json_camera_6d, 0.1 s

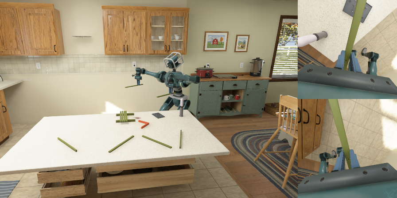R -151 -210 2651, -1 96 29, -66 -22 72, 17. L 260 -72 2203, 0 96 29, -66 -22 72, 17. Base. Camera 1568, 0 -96 -29
{"right": {"position": [-0.151, -0.210, 2.651], "rotation": [-0.752, 0.186, -0.632, -0.659, -0.222, 0.719], "gripper": 0.017}, "left": {"position": [0.260, -0.072, 2.203], "rotation": [-0.751, 0.189, -0.633, -0.661, -0.218, 0.718], "gripper": 0.017}, "base": [0.000, 0.000, 0.000]}

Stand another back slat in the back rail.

{"right": {"position": [-0.152, -0.210, 2.651], "rotation": [-0.752, 0.186, -0.633, -0.659, -0.222, 0.718], "gripper": 0.000}, "left": {"position": [0.259, -0.072, 2.202], "rotation": [-0.751, 0.189, -0.633, -0.661, -0.218, 0.718], "gripper": 0.000}, "base": [0.052, -0.030, 0.004]}
